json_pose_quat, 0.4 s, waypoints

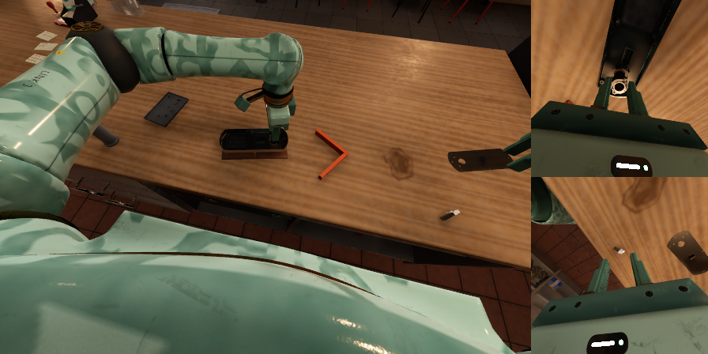R 444 -423 210, -15 5 -99, 94 -31 -16, 37. L 494 64 85, 0 0 -100, 94 33 0, 27. Base. Camera 160 14 506, 40 9 -91, 23 -97 0
{"right": {"position": [0.444, -0.423, 0.210], "rotation": [0.066, -0.808, -0.584, 0.047], "gripper": 0.037}, "left": {"position": [0.494, 0.064, 0.085], "rotation": [0.001, -0.580, -0.815, -0.001], "gripper": 0.027}, "base": [0.000, 0.000, 0.000]}

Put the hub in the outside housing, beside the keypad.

{"left": {"position": [0.494, 0.064, 0.075], "rotation": [0.001, -0.579, -0.815, -0.002], "gripper": 0.000}}
